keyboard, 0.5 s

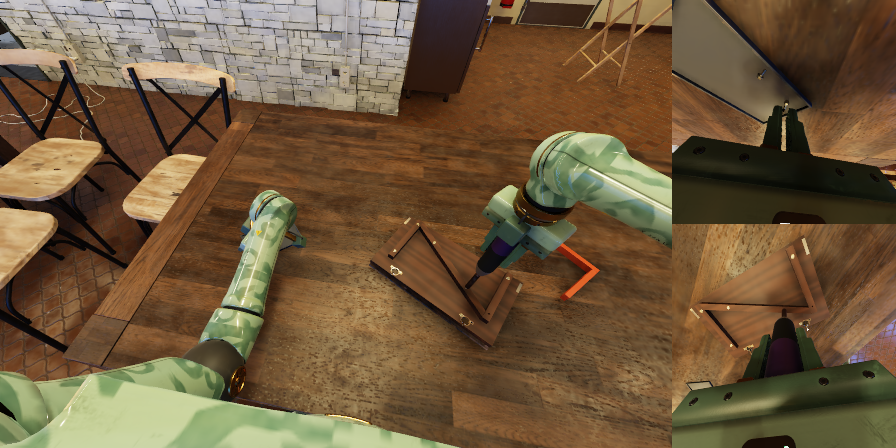R 298 441 270, 0 100 0, 58 0 -82, 33. L -213 610 391, -43 88 18, -40 0 -92, 7. Base. Camera 1395, 0 79 61, 100 0 0

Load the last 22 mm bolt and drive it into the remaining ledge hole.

R> f2 w1 x10 L> f8
